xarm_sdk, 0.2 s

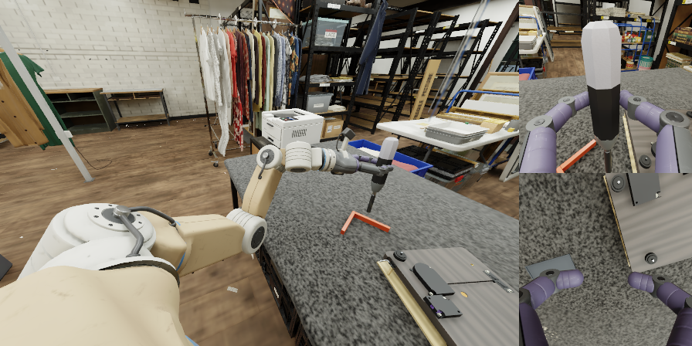R 462 -300 991, 0 3 -100, 86 51 1, 44, tips 0 -30 130, 0 30 130. L 619 152 1057, 77 -63 -12, -62 -78 11, 25, tips 0 20 145, 0 -22 146. Base. Head 48 31. Camera 95 67 1284, 57 64 -52, 74 -67 0
right.set_servo_cartesian([462.5, -300.4, 990.9, 179.1, -1.4, 120.8])
right.set_gripper_position(294)
right.move_thumb(0.0, -30.2, 129.8)
right.move_index(0.0, 30.1, 130.4)
left.set_servo_cartesian([618.7, 152.1, 1057.2, 138.6, -80.8, 2.4])
left.set_gripper_position(170)
left.move_thumb(0.0, 20.2, 145.2)
left.move_index(0.0, -21.6, 146.0)
base.move(0.0, 0.0, 0.0)
head.move(48.0, 31.0)

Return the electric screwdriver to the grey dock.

right.set_servo_cartesian([462.3, -300.4, 990.9, 179.1, -1.4, 120.8])
right.set_gripper_position(293)
right.move_index(0.0, 29.8, 130.3)
left.set_servo_cartesian([616.0, 200.0, 1065.5, 136.5, -80.4, 7.9])
left.set_gripper_position(68)
left.move_thumb(0.0, -8.8, 131.2)
left.move_index(0.0, 22.4, 119.1)
head.move(47.9, 31.1)
